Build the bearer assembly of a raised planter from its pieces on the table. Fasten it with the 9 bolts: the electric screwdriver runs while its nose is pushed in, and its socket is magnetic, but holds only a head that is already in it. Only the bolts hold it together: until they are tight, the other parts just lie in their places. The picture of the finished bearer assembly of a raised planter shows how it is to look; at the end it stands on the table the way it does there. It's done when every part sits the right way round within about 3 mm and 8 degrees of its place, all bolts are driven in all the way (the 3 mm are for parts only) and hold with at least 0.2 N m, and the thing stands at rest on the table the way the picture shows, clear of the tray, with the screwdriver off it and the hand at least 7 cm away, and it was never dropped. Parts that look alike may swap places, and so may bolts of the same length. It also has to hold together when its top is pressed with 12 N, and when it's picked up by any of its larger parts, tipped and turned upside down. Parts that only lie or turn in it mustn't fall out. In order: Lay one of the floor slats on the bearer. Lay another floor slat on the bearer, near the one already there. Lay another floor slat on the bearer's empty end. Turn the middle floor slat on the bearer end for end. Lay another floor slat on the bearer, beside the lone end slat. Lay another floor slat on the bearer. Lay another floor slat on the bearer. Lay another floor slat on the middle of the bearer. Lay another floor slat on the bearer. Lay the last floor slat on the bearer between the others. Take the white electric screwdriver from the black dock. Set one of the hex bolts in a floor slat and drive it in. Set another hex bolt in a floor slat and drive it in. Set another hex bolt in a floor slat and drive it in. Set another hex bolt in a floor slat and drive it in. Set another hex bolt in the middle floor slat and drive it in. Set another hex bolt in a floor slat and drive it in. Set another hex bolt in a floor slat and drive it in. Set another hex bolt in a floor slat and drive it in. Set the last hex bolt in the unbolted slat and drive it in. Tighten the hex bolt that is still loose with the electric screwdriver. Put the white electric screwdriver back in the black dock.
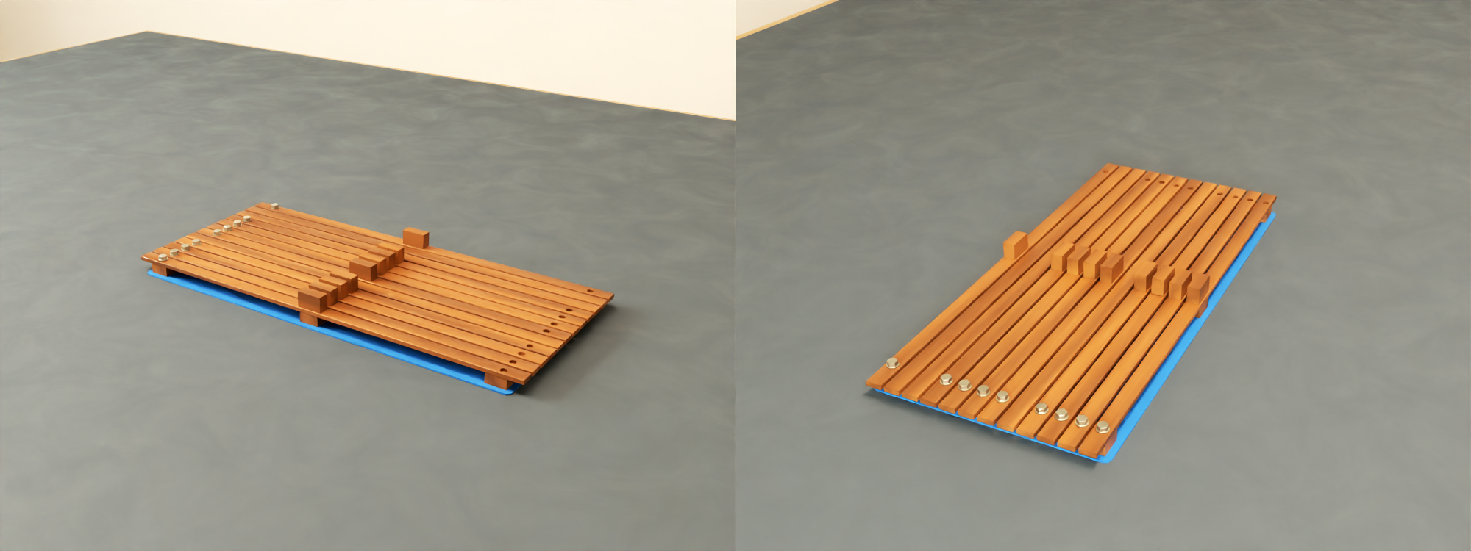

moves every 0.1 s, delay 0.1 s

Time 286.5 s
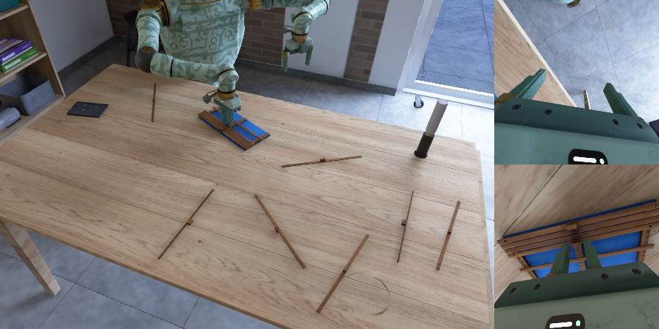C542 R479727560499600500435500576027e407660568 L554704635499600500588500548110e584655700

R476495481500516500500
R473499480500518500500
R472500480500518500505
R472500480500517500500
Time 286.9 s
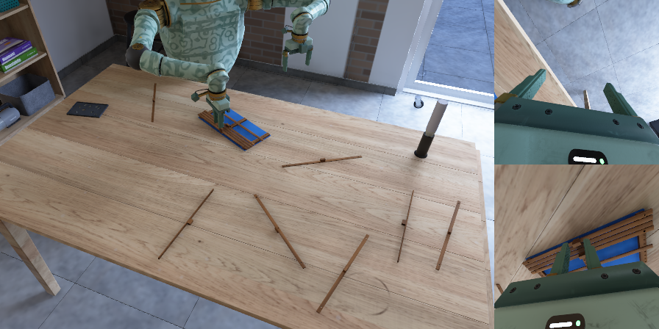C542 R467725551500600500457500590032e398659567 L554704635499600500588500548110e584655700

R472500479500518500496
R473500479500518500500
R473500480500518500500
R473500480500518500500
